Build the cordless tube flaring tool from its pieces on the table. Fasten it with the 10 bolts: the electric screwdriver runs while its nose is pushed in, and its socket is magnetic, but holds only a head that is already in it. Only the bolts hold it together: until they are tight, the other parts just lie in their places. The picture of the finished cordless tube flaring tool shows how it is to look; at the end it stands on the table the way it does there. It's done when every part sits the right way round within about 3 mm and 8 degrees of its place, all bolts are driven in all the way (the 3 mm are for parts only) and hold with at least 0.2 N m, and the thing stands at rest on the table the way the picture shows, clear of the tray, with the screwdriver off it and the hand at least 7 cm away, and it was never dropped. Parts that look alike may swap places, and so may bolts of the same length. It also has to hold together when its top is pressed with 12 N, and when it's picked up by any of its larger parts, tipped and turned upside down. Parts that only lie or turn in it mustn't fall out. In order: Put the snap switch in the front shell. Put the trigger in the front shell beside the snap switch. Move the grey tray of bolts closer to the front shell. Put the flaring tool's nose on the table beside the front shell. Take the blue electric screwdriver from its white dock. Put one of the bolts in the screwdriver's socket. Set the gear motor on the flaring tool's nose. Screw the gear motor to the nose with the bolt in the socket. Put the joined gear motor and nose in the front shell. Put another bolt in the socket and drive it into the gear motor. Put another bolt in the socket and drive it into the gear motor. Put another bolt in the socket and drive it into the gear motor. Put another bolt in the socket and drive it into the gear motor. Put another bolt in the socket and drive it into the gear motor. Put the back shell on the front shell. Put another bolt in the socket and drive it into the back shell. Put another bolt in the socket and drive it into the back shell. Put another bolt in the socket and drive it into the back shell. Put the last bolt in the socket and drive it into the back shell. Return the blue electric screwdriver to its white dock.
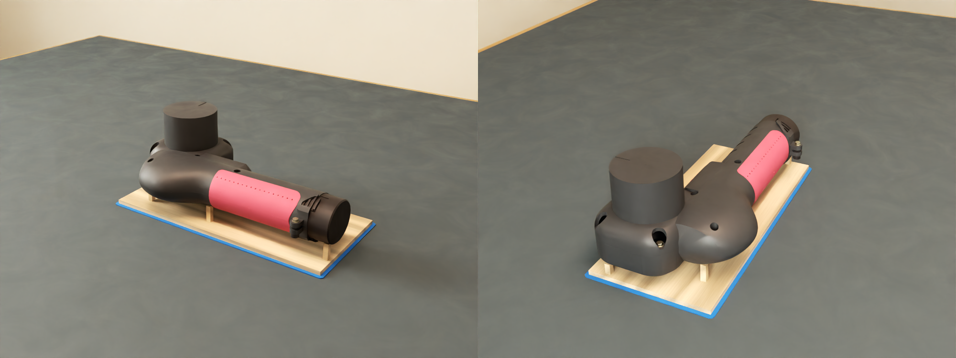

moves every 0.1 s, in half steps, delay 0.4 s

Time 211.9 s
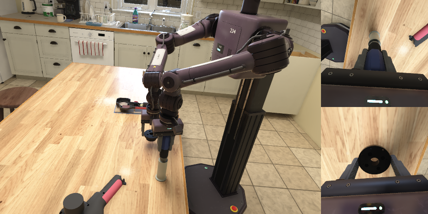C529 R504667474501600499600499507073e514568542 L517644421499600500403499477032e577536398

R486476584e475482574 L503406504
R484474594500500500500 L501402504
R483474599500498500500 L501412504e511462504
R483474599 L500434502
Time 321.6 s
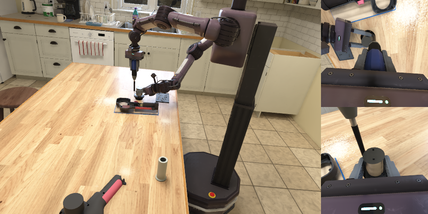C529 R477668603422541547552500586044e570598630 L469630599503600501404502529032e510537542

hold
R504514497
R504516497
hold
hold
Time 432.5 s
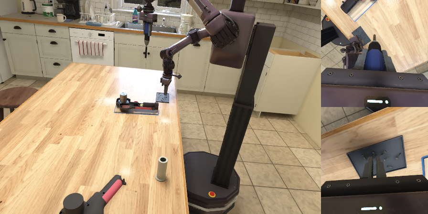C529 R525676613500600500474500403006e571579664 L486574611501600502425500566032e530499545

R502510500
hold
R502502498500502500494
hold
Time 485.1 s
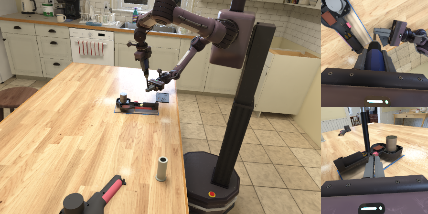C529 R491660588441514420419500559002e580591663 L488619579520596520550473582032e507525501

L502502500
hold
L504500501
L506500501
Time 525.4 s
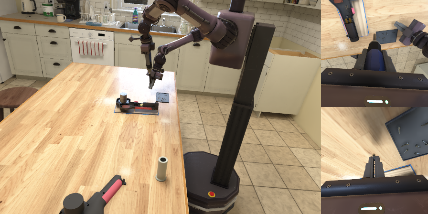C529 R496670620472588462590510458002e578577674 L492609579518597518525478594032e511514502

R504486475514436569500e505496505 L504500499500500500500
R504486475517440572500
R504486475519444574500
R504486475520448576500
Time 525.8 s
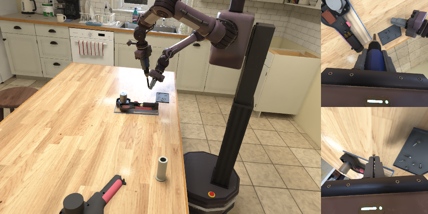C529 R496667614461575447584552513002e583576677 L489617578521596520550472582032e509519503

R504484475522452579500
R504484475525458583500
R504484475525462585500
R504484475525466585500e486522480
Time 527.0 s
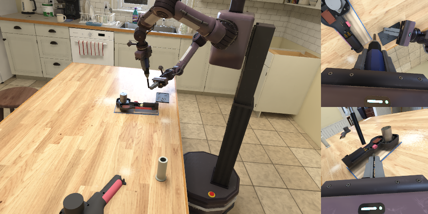C529 R498659597441519421423515561002e583585672 L489617579521596519550473582032e509519503

hold
R502498502
hold
hold
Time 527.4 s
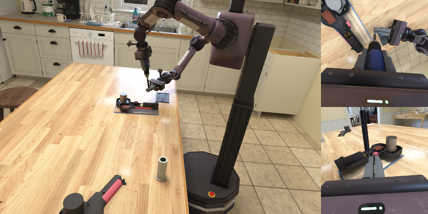C529 R492659588441513420420500559002e578590664 L489617578521596520550472582032e509519503

hold
hold
hold
hold
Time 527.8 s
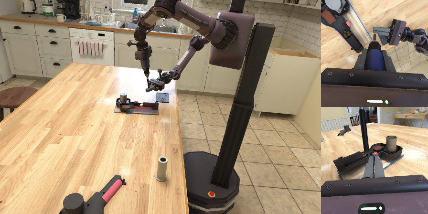C529 R492659588441514420420500559002e578590664 L489617579521596520550473582032e509519503

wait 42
L498498500
L489500504e492516514
L485504507
L487508504e490520514
L494508503
L500504500
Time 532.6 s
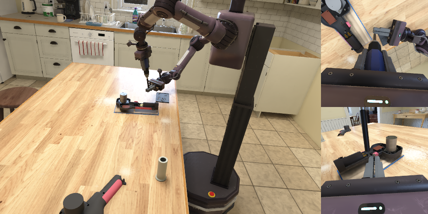C529 R492659588441514420420500559002e578590664 L488618579521596519550473582032e509519503

L502500500
R504496499 L502498502
hold
L506498501
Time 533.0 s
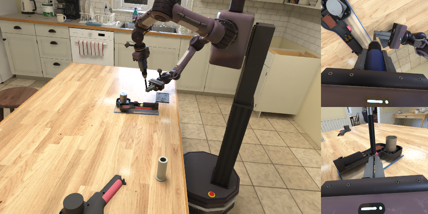C529 R491659588441514420420500559002e578590664 L485620580521596519550472582032e507523505

hold
L502498502
L502500502
L504500501
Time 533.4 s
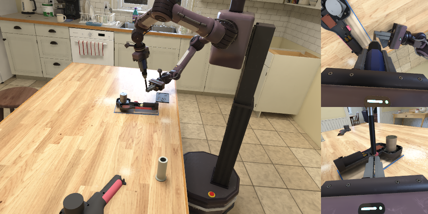C529 R492660588441514420420500559002e578590664 L485620580521596519550472582032e507523505

L506500501
R502494498 L506498501
L507498507498502502500
L513496516491502508500
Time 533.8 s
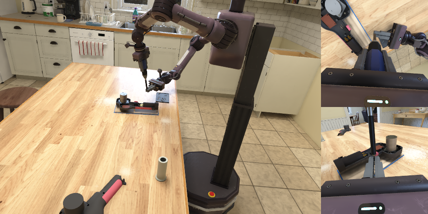C529 R492660588441514420420500559002e578590664 L486620580521596519550473582032e507523506

L518494523484486511500
L521494525477456510500
L518496523477436508500
L518498521479428510500
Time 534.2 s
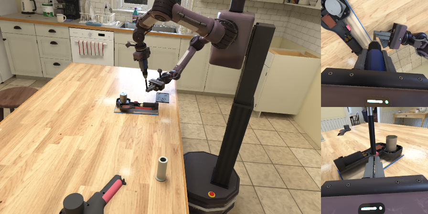C529 R492660588441514420420500559002e578590664 L486620581519597517551475582032e507523506

L515500516485428509500
L510500508493428505500e499510516
L504500501498428502500
L502500498500428500500e495516495
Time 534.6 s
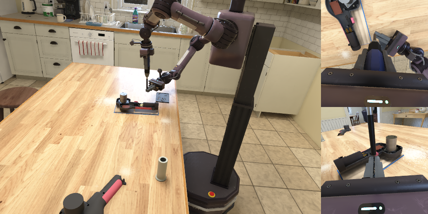C529 R492659588441514420420500559001e578590664 L490619587509599504520494598032e507521516

L500500498502428500500
L502498498502430500500
L502498498500430500500
L504498497500428500500
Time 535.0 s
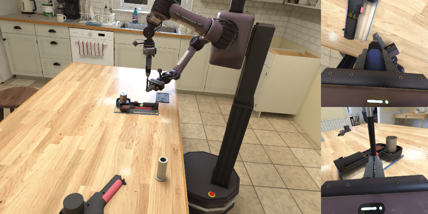C529 R492659588441514420420500559001e578590664 L492619589505600502465500594032e507524520

L504498497500428500500e497506496
L502498500500430500500
L502498500500448500500
L502498500500486500500
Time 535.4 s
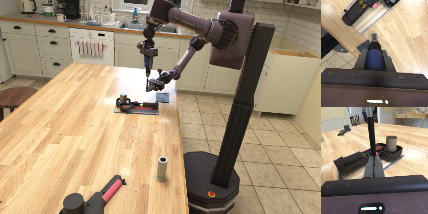C529 R492659588441514420420500559001e578590664 L492619588503600504421500562032e506528517

L502498500500510500500e501494508
hold
L504498499500504502500
hold
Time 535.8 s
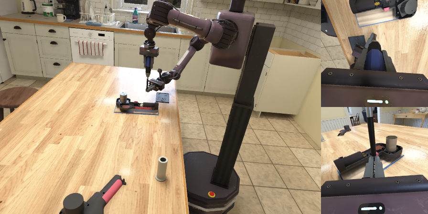C529 R492659588441514420420500559002e578590664 L492619588501600505403500523032e505529515

hold
hold
hold
hold
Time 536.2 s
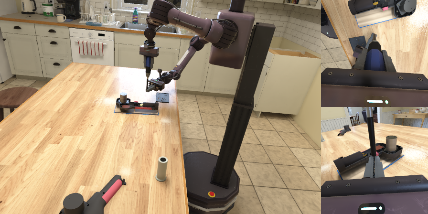C529 R492659588441514420420500559001e578590664 L492619589501600505404500529032e505528516

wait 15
L502496498
hold
hold
hold
hold
hold
hold
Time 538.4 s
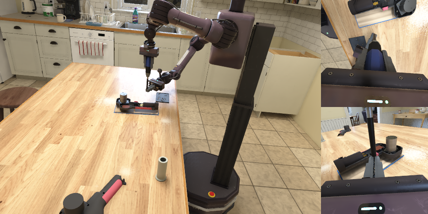C529 R492659588441514420420500559001e578590664 L492619588501600505404500529032e505528515

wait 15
R502500500500500500514
R502500500500500500509
hold
hold
hold
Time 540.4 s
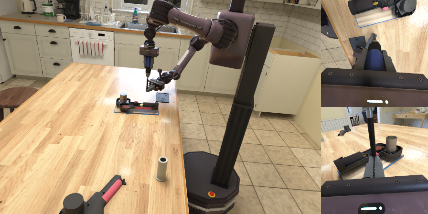C529 R492659588441514420420500559001e578590664 L492619588501600505404500529032e505528515

R502496498
L502492500
L504480499e505486505
L504472499e507476505
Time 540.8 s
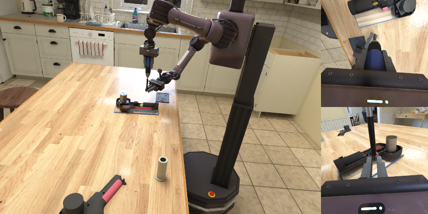C529 R492660588441514420420500559010e578590663 L492619588501600505404499529032e505528515

L504470497e507474505
L504476497
L502486498
hold
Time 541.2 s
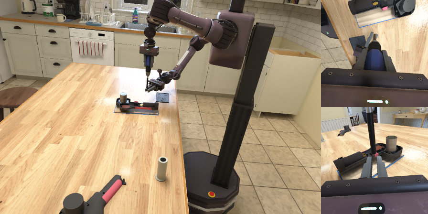C529 R492659588441514420420500559010e578590664 L492617589501600505404499529032e506527515

hold
hold
hold
hold
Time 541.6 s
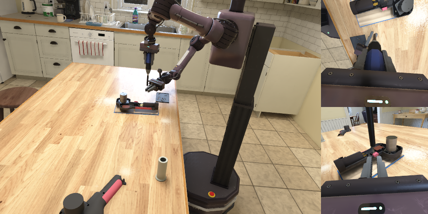C529 R492659588441514420420500559010e578590663 L492613588501600505404499529032e507523515

hold
hold
hold
hold
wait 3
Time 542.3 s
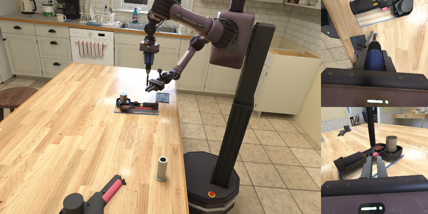C529 R492659588441514420420500559010e578590663 L492613588501600505404499529032e507523515

hold
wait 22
R510498508 L493496493
R520496521500500498500 L477498486
R523498526492504477500 L457498475
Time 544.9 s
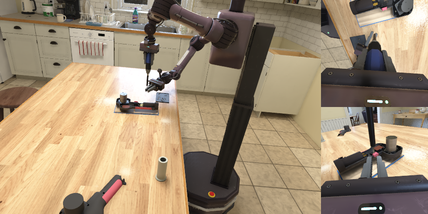C529 R492659588441514420420500559010e578590663 L492613588501600505404499529032e507523515

R524502522485510448500 L437496467
R524504518479516429500 L424496459e501498496
R522504518478520421500 L419494456
R521506517478526421500e509466529 L417494454
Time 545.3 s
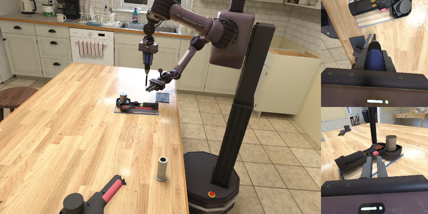C529 R493659590441514420420501559010e579589665 L489614587501600505404499529032e507523514

R523506516478530421500 L416496452
R525508516478534421500 L417498454
R524506518480540424500 L417498456
R522504518483544426500 L428512462
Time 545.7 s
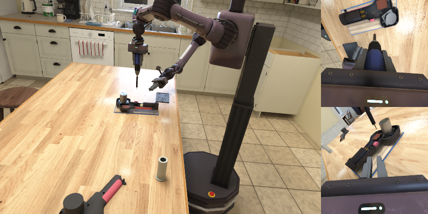C529 R498660595443531424439546564010e584581674 L473614579501600505404500529032e507523512

R522504520485546427500 L446532469
R524506520485550429500e499486504 L473548483
R526506518486554433500 L498554498
R526506518489558437500 L513546504
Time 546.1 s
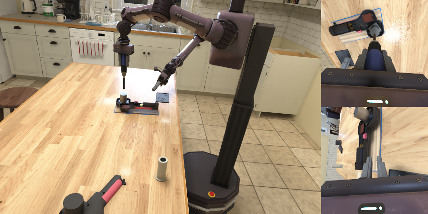C529 R503662599449552431496578562010e587576679 L453614569501600505404500529032e506526515

R526506518491562439500 L517534503
R524504520493566440500 L513518502
R526504518496568442500e478498492
R526504518498570445500
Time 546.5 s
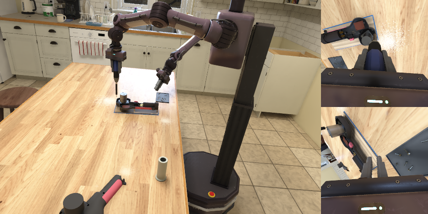C529 R507663604458570442558570542010e589573681 L445624565501600505404499529032e504532519

R524502518501572451500
R526502520504576455500
R526502520506578456500
R526502522507578460500e469506477
